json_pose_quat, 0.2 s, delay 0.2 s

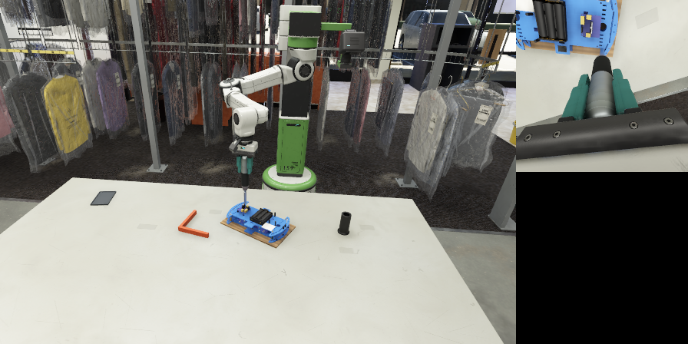R 821 -218 211, -1 1 -100, -20 -98 0, 31. Base. Camera 1980 -78 810, -88 -7 -46, -8 100 2
{"arm": {"position": [0.821, -0.218, 0.211], "rotation": [0.002, -0.995, 0.103, 0.006], "gripper": 0.031}, "base": [0.000, 0.000, 0.000]}

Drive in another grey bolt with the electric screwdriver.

{"arm": {"position": [0.820, -0.217, 0.207], "rotation": [0.001, -0.995, 0.103, 0.000], "gripper": 0.000}}
